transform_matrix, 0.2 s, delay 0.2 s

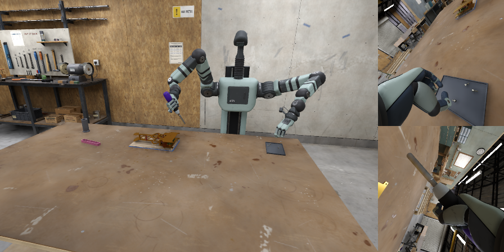R 537 -409 222, 71 -49 -51, 66 73 21, 0, tips 30 53 86, 17 30 59, 5 29 58, -7 26 55. L 460 212 70, -11 -10 -99, -75 66 2, 5, tips 14 -27 91, 15 -52 92, 6 -37 63, -8 -34 55. Base. Camera 1588 -126 526, -93 -14 -34, -15 99 0
right matrix: -0.265 0.655 0.708 0.537 0.477 0.727 -0.494 -0.409 -0.838 0.207 -0.505 0.222; gripper: 0.000; thumb: 0.030 0.053 0.086; index: 0.017 0.030 0.059; middle: 0.005 0.029 0.058; ring: -0.007 0.026 0.055
left matrix: -0.650 -0.752 -0.109 0.460 -0.745 0.659 -0.101 0.212 0.148 0.016 -0.989 0.070; gripper: 0.005; thumb: 0.014 -0.027 0.091; index: 0.015 -0.052 0.092; middle: 0.006 -0.037 0.063; ring: -0.008 -0.034 0.055
base: 0.000 0.000 0.000

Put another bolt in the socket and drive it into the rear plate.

right matrix: -0.375 0.456 0.807 0.556 0.561 0.805 -0.193 -0.315 -0.738 0.381 -0.558 0.216; thumb: 0.029 0.056 0.084; index: 0.018 0.038 0.047; middle: 0.005 0.037 0.048; ring: -0.008 0.035 0.044
left matrix: -0.793 -0.589 -0.156 0.449 -0.578 0.808 -0.114 0.204 0.193 -0.001 -0.981 0.061; gripper: 0.006; thumb: 0.015 -0.026 0.091; index: 0.015 -0.053 0.092
